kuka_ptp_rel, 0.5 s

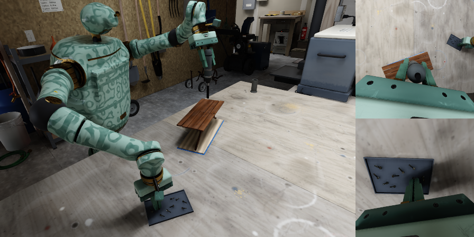R joints 103 56 -122 78 118 -71 -101, 534 -432 15, 0 0 -100, -64 -77 0, 2. L joints 112 11 -68 68 120 -113 55, 620 12 372, 31 -26 -91, -64 -77 0, 31. Torso joints 253. Base. Camera 782 -847 601, -30 82 -48, 95 31 -6

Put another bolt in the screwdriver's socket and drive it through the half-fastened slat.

R: PTP_REL {A1 2.85, A2 1.19, A3 0.50, A4 2.77, A5 -0.06, A6 -2.84, A7 1.67}
R: GRIP(0.0)
L: PTP_REL {A1 0.00, A2 0.05, A3 0.00, A4 0.08, A5 0.02, A6 0.00, A7 0.03}
L: GRIP(0.0)
